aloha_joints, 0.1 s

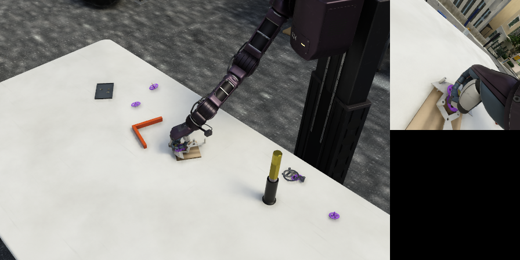R joints 30 0 -44 58 -14 -54 58, 566 -5 27, 8 -2 -100, 99 -13 8, 0, tips 15 33 89, 16 45 91, 6 38 52, -8 36 47, -18 35 43. Torso joints 768. Base. Camera 891 1119 1164, -25 -71 -66, -95 33 1
[0.528, 0.007, -0.770, 1.014, -0.249, -0.951, 1.006, 0.00, 0.015, 0.033, 0.089, 0.016, 0.045, 0.091, 0.006, 0.038, 0.052, -0.008, 0.036, 0.047, -0.018, 0.035, 0.043, 0.768, 0.000, 0.000, 0.000]

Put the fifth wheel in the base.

[0.528, 0.005, -0.770, 1.007, -0.252, -0.944, 1.010, 0.00, 0.015, 0.037, 0.087, 0.016, 0.041, 0.089, 0.006, 0.037, 0.053, -0.009, 0.036, 0.047, -0.018, 0.035, 0.043, 0.768, 0.000, 0.000, 0.000]
